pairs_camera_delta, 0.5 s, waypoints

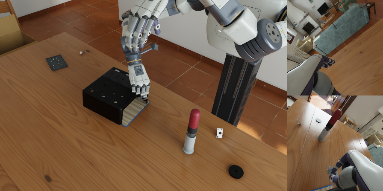R -3 -5 1058, -1 75 66, 36 62 -70, 0, tips 16 37 124, 16 55 124, 7 45 63, -10 43 56, -22 42 51. L 1 -161 684, 0 75 66, 68 -49 55, 96, tips 15 12 123, 21 -106 124, 4 -106 125, -13 -107 122, -28 -104 102. Base. Camera 1611, 0 -75 -66

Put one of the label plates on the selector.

R: position x=-61 y=-15 z=-29 rotation rx=-0.3 ry=+24.0 rz=+21.6 thumb thumb_x=+1 thumb_y=+9 thumb_z=-3 index index_x=+1 index_y=-8 index_z=-3 middle middle_x=+0 middle_y=+0 middle_z=+0 ring ring_x=+0 ring_y=+0 ring_z=+0 little little_x=+1 little_y=-1 little_z=+1 | L: position x=+0 y=+0 z=+0
